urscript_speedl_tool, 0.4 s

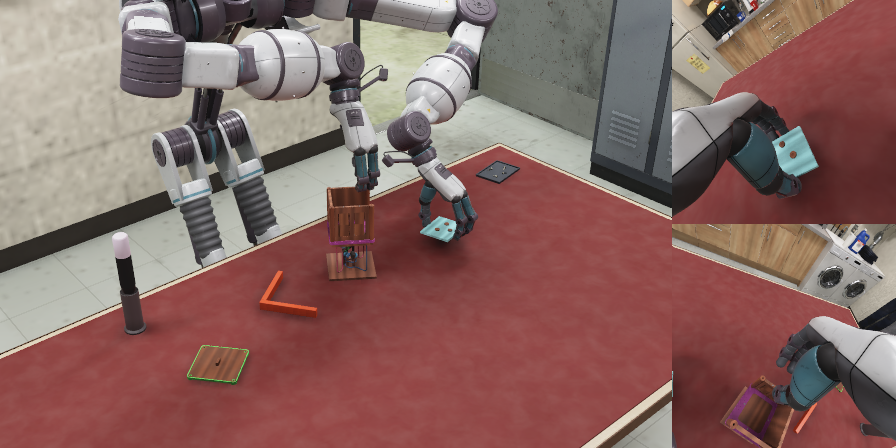R 41 913 1731, 0 99 12, 21 11 -97, 31, tips 21 32 153, 34 84 154, 9 84 154. L 247 1129 1870, 2 100 -1, -82 2 58, 72, tips 21 -8 153, 34 -100 154, 9 -101 154. Base. Camera 1180, -1 51 86, 100 2 0

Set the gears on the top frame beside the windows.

speedl(in_tool([0.041, -0.003, -0.001, 0.27, 0.06, -0.04]), a=5) # right
rq_move(187) # right
set_thumb([0.000, 0.000, 0.000]) # right
set_index([0.000, 0.000, 0.000]) # right
set_middle([0.000, 0.000, 0.000]) # right
speedl(in_tool([-0.148, 0.029, -0.135, -0.08, -0.06, 0.41]), a=5) # left
rq_move(132) # left
set_thumb([0.000, 0.000, 0.000]) # left
set_index([0.000, 0.000, 0.000]) # left
set_middle([0.000, 0.000, 0.000]) # left
set_base([0.000, 0.000, 0.000])
